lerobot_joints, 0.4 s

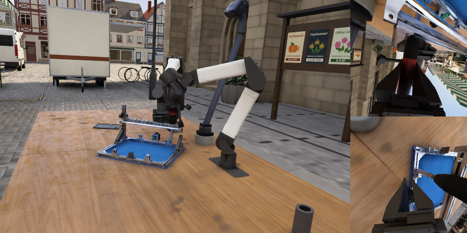R joints 53 -14 137 32 79 79, 172 -26 67, 10 45 -89, 37 81 46, 13. L joints 43 -22 127 31 37 -42, 191 18 175, -24 -87 -44, 96 -28 2, 31. Camera 655 1112 408, -39 -90 -21, -92 39 5
{"right_j1.pos": 53.1, "right_j2.pos": -14.3, "right_j3.pos": 136.5, "right_j4.pos": 32.3, "right_j5.pos": 78.7, "right_j6.pos": 78.7, "right_grip.pos": 18, "left_j1.pos": 42.6, "left_j2.pos": -21.8, "left_j3.pos": 127.1, "left_j4.pos": 31.4, "left_j5.pos": 36.9, "left_j6.pos": -41.7, "left_grip.pos": 41}

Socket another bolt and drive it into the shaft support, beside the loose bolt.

{"right_j1.pos": 53.1, "right_j2.pos": -14.3, "right_j3.pos": 136.5, "right_j4.pos": 32.2, "right_j5.pos": 78.7, "right_j6.pos": 78.7, "right_grip.pos": 18, "left_j1.pos": 42.6, "left_j2.pos": -21.8, "left_j3.pos": 127.1, "left_j4.pos": 31.4, "left_j5.pos": 36.9, "left_j6.pos": -41.7, "left_grip.pos": 28}
